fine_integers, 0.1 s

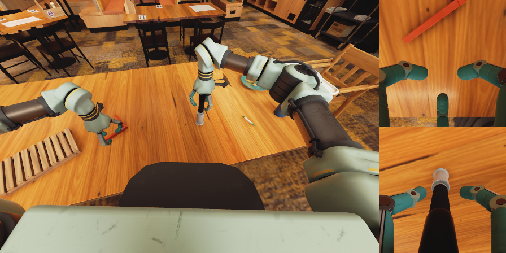R 562 -50 156, -1 -1 -100, -86 50 0, 56, tips 0 -35 147, 32 18 147, -31 18 147. L 404 380 90, 0 0 -100, 70 -71 0, 46, tips 0 31 132, 27 -16 132, -27 -16 132. Base. Camera 99 4 602, 58 1 -81, 2 -100 0
56200,-5012,15587,15625,-27130,45,5574,0,-3521,14685,3172,1807,14665,-3123,1771,14659,40407,38042,8954,29029,11956,-45,4614,0,3093,13235,2674,-1570,13235,-2706,-1567,13249,0,0,0

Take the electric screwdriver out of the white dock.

56231,-5018,14053,15639,-27144,40,4736,0,-3021,14685,2672,1607,14665,-2723,1571,14659,40389,38030,8972,29040,11958,-50,4622,0,3060,13219,2680,-1582,13226,-2711,-1579,13241,-5,6,1
